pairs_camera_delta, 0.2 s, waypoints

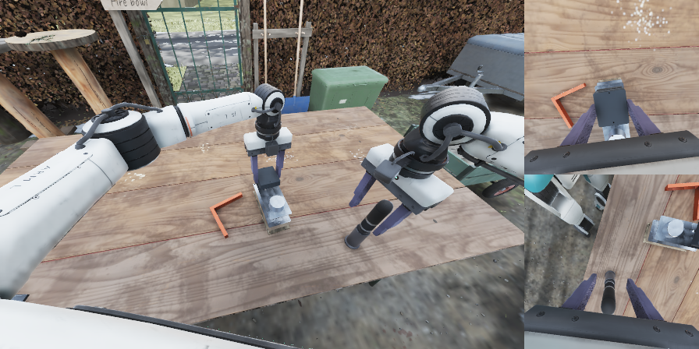R 252 99 427, 0 68 73, -36 -68 64, 70. L 17 5 607, 0 71 71, 95 -21 21, 69. Base. Head 9 47. Camera 587, 0 -68 -73

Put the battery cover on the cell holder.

R: position x=+0 y=+0 z=+0 | L: position x=-2 y=-3 z=+5 rotation rx=-0.7 ry=+0.4 rz=-0.3 grip=-5 | base forward=+0 left=+0 turn_left=+0.0 | head pan=-0.1 tilt=+0.0
